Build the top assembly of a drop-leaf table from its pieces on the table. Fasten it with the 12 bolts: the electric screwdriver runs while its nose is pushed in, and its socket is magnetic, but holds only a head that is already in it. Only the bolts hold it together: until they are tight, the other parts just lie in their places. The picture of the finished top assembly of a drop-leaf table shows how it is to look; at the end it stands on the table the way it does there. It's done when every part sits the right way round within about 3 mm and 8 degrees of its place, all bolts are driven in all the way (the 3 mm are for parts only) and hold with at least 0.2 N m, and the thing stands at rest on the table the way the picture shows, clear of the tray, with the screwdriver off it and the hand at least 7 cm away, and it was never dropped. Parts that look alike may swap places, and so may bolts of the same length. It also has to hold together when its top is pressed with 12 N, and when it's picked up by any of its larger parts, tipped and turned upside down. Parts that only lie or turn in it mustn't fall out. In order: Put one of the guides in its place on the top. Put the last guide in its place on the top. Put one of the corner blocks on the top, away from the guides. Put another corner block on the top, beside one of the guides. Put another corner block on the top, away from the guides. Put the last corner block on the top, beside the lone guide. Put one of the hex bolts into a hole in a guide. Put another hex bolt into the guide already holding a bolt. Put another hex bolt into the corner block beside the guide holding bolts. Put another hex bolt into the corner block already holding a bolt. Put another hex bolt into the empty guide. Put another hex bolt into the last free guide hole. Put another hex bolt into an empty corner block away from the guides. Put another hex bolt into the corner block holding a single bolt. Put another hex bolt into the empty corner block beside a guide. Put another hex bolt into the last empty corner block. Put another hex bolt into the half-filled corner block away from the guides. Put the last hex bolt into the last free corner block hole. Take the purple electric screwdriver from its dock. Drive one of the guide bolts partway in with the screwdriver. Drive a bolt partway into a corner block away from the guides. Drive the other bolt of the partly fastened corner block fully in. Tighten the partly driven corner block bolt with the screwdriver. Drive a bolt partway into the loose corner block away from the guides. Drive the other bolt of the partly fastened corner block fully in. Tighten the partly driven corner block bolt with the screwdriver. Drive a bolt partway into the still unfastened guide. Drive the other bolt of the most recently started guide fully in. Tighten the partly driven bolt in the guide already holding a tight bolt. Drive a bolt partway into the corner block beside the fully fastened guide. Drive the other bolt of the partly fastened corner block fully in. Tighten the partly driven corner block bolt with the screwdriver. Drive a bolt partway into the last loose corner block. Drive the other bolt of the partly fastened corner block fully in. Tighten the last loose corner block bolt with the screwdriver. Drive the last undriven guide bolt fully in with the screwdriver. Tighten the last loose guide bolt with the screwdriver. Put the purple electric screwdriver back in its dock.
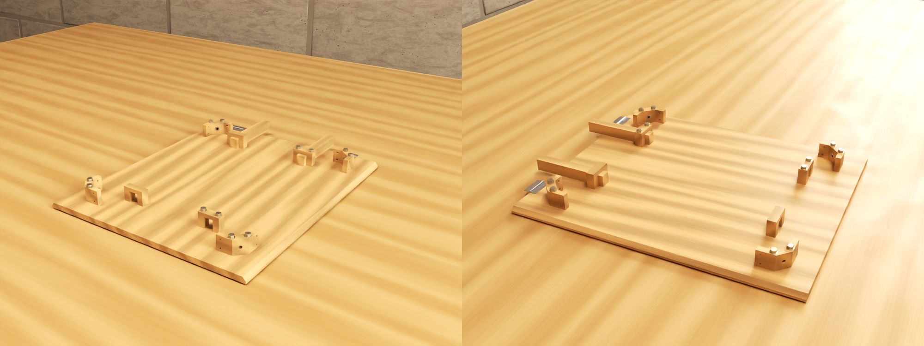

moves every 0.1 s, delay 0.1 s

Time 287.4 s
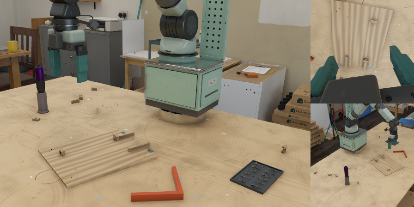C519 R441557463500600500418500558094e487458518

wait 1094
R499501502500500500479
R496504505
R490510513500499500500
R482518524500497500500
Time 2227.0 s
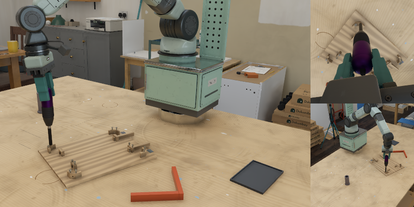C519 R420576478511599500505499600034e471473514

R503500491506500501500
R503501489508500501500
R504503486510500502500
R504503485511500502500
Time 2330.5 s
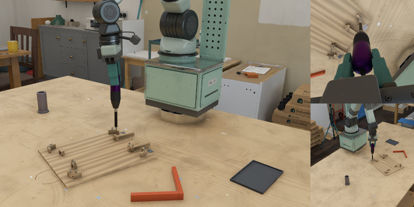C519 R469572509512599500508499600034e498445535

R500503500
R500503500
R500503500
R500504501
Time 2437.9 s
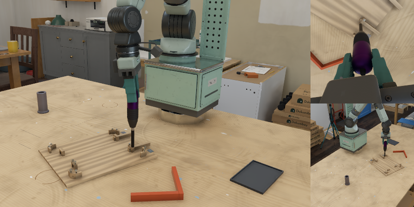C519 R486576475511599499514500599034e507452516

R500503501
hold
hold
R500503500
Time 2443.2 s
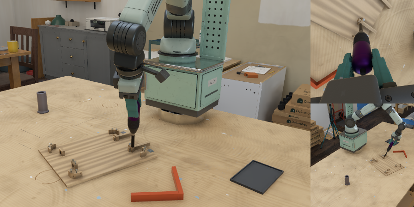C519 R488579459506591541515459590034e514474491

R500498497
R500492502498500500500
R499485509493500499500
R498482514489500499500
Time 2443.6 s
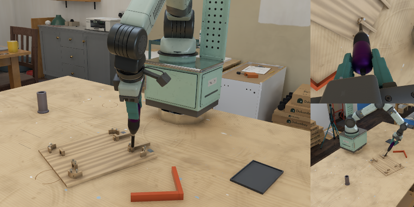C519 R488578457506590542515457589034e514476490

R498483515489500499500
R497485517489501499500
R494486522488501498500
R489487528485501498500
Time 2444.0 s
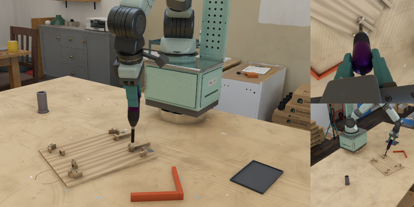C519 R487572463507596528515472595034e514463501

R489491531484500498500
R489495530485500499500
R492499524488500499500
R495501515493501499500
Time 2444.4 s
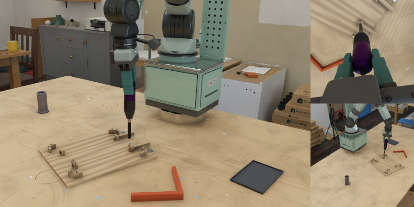C519 R483568475509599505515494599034e510450518

R498501507
hold
hold
hold
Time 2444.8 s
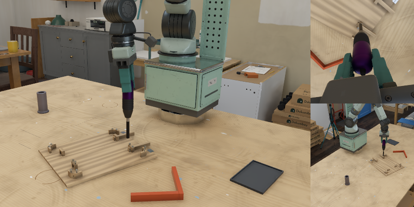C519 R482569479510599499516500599034e508448522

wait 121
R501500500
R503501500499500500500
R505504501
R504507501
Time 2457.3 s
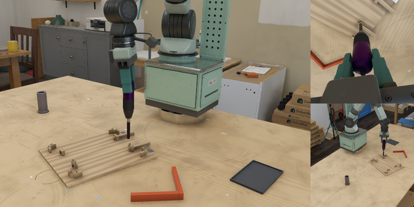C519 R483570479510599498516500599034e508448522

R502508500
R501506500
R500503500
R500501500
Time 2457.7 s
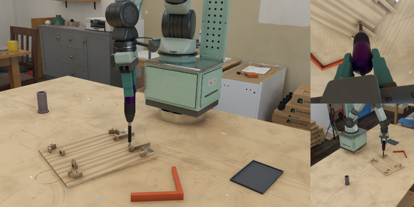C519 R483573479510599498516500599034e507449520

R500500500
hold
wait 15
R500501500
R500503500
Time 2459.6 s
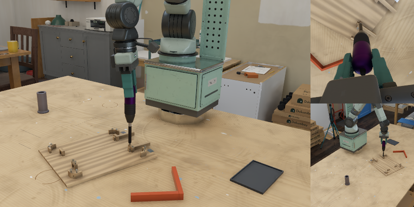C519 R483573480510599498516500599034e507450520

R500504500
R500504500
R500504500
R500504500
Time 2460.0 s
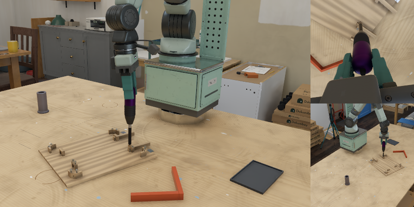C519 R483575479510599498516500599034e507450519

hold
hold
R500503500
hold
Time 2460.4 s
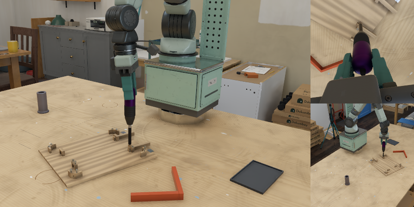C519 R483575479510599498516500599034e506450519

R500503500
hold
R500503500
hold
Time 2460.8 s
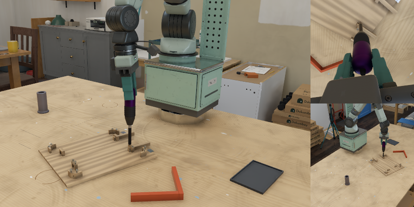C519 R483575479510599498516500599034e506451518

hold
hold
R500503500
hold
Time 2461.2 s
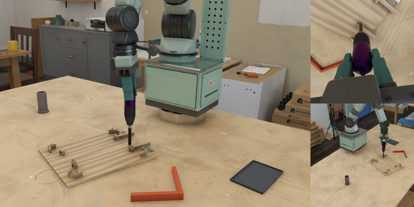C519 R483575479510599498516500599034e506451518

hold
hold
hold
hold
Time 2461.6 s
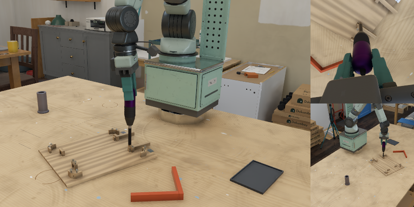C519 R483576479510599498516500599034e506451518

hold
hold
hold
hold
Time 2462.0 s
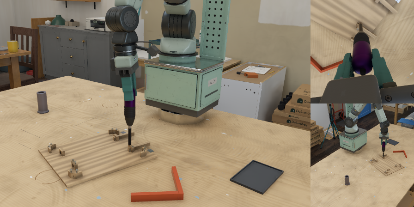C519 R483576479510599498516500599034e506451518

R500503500
R500503500
hold
hold
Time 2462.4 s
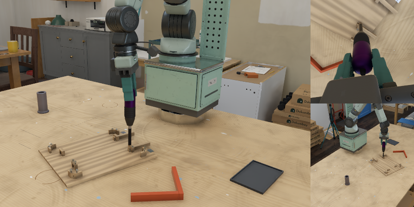C519 R483576479510599498516500599034e506451518

R500503500
hold
R500503500500500500500
hold
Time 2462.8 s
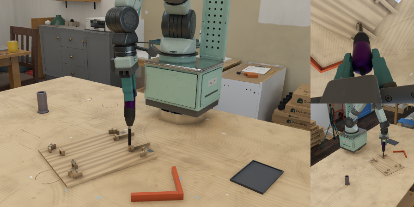C519 R483576479510599498516500599034e506451518

hold
hold
R501503501
hold
